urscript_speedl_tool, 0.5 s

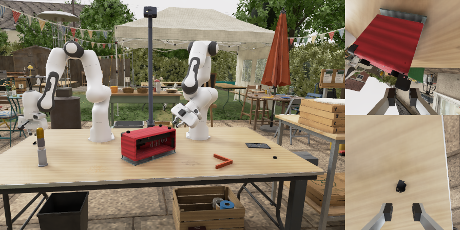R -915 449 1525, 0 100 -1, -98 0 22, 32. L 34 332 1412, -70 65 -29, 62 35 -71, 21. Camera 1281, 0 19 98, 100 -2 0

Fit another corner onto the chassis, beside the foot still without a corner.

speedl(in_tool([-0.003, 0.001, 0.017, 0.00, 0.00, 0.00]), a=5) # right
rq_move(152) # right
speedl(in_tool([0.000, 0.000, 0.000, 0.00, 0.00, 0.00]), a=5) # left
rq_move(192) # left
